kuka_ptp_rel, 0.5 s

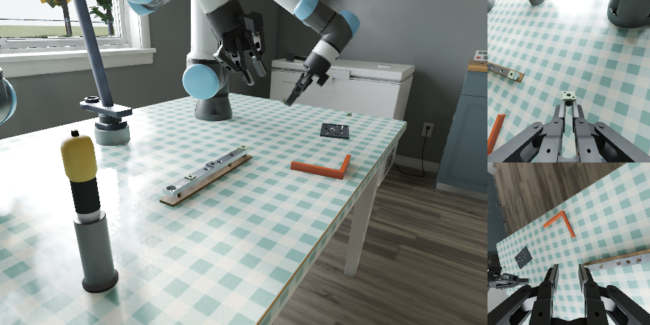R joints 38 7 111 147 86 60, 448 67 245, 35 35 -87, -27 -85 -46, 31. L joints -25 2 120 89 78 -10, 410 378 127, -40 -41 -82, -38 89 -27, 9. Camera 843 -585 342, -49 78 -39, 84 54 3

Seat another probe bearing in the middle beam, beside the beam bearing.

R: PTP_REL {A1 -0.03, A2 0.75, A3 0.04, A4 0.78, A5 -0.01, A6 -0.02}
L: PTP_REL {A1 9.19, A2 2.89, A3 -1.96, A4 -0.59, A5 -16.53, A6 21.11}
L: GRIP(6.7)
